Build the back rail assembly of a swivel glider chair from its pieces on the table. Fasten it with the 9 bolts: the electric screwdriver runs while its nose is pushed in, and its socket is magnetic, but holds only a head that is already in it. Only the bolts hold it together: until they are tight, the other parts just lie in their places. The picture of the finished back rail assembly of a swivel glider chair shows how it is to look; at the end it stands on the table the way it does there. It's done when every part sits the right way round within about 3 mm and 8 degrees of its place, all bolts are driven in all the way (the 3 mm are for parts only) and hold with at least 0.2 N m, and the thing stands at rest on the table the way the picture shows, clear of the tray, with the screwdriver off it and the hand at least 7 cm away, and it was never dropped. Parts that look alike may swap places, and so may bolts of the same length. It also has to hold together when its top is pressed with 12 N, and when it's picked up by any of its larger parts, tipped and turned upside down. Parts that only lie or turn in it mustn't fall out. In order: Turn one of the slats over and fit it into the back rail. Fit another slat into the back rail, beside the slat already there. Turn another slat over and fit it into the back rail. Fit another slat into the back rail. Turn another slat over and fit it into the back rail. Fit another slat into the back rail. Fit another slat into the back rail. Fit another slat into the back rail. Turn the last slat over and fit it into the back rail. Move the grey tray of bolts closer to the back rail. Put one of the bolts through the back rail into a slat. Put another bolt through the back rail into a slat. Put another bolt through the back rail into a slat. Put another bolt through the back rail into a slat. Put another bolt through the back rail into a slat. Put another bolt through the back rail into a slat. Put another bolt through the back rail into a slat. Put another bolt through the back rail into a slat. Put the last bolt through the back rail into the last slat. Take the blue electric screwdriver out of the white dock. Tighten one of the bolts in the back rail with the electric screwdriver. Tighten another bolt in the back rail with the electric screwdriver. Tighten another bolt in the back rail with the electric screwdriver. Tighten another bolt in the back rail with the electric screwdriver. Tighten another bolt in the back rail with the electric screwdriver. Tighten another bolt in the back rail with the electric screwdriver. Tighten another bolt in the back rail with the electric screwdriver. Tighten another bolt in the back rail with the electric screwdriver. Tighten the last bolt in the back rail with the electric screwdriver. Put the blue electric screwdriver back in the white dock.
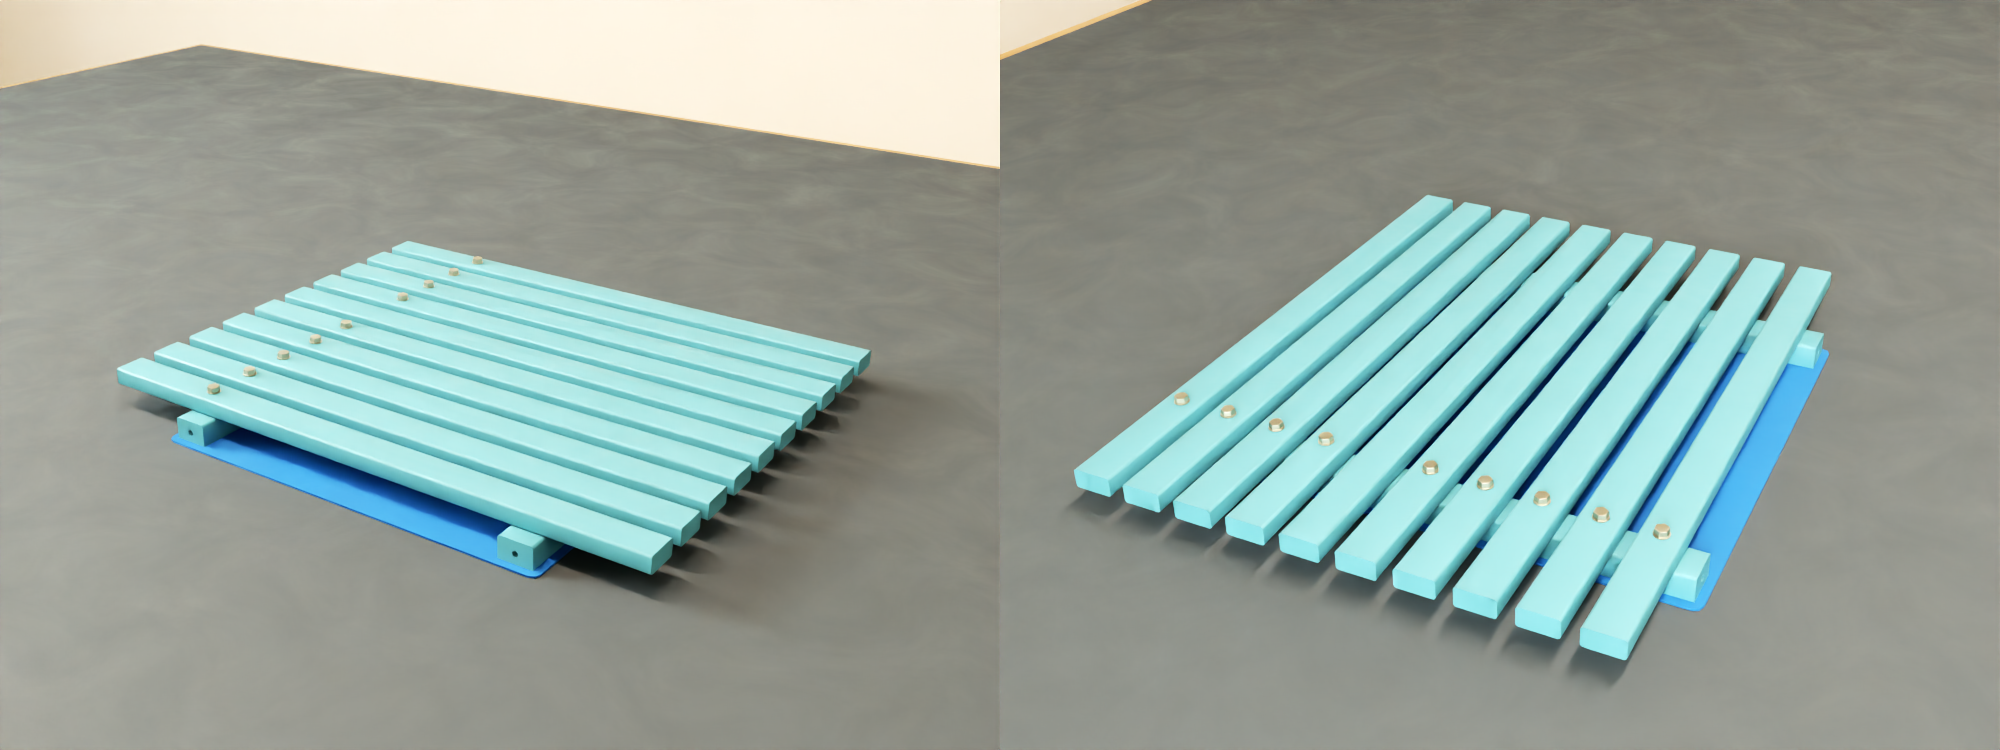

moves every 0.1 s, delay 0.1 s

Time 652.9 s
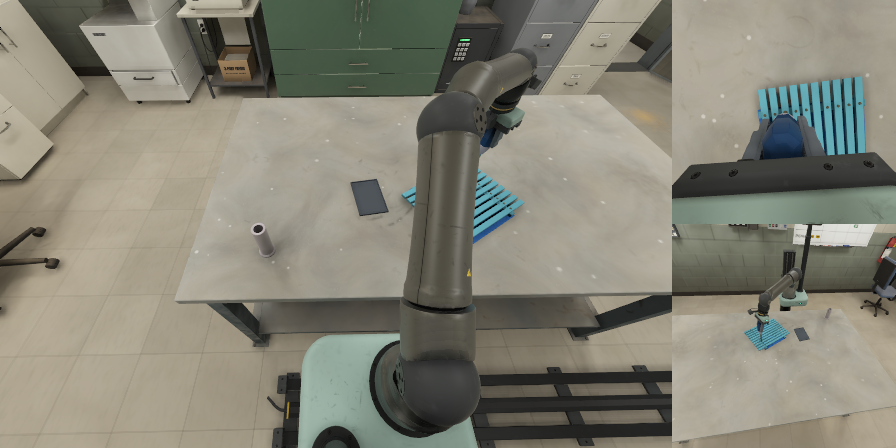C555 R616628417521597513550501413033e544562341

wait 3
R500503500
R500504500
R500505500
hold
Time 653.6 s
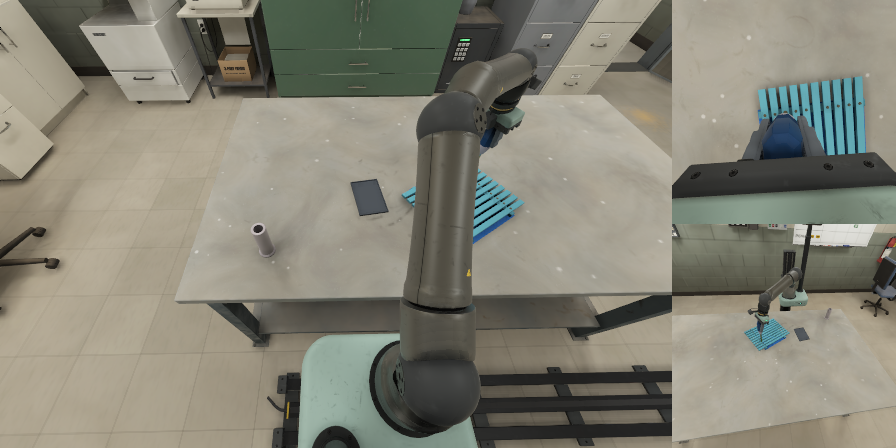C555 R616628417521597513550501413033e544562341

hold
hold
hold
R500504500
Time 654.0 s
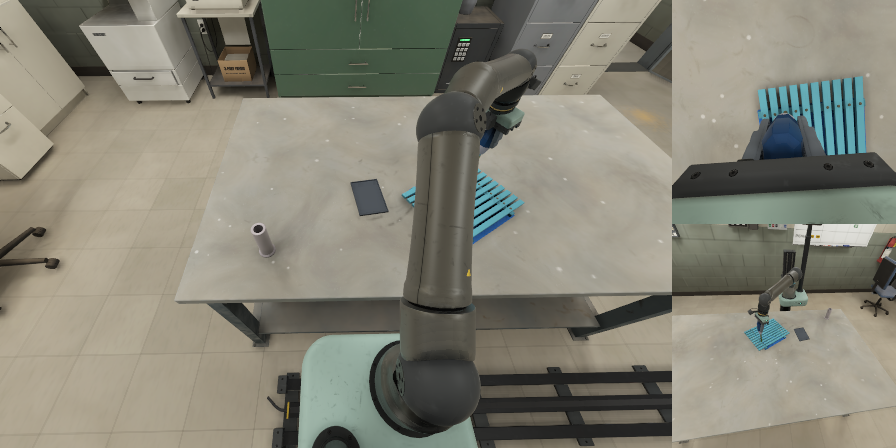C555 R616629417521597513550501413033e544562341

hold
hold
hold
hold
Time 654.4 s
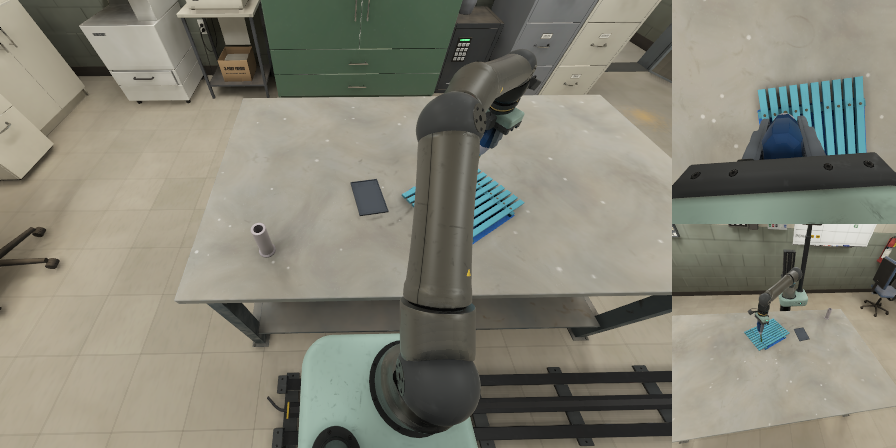C555 R616629417521597513550501413033e544562341

hold
R501504501
hold
hold
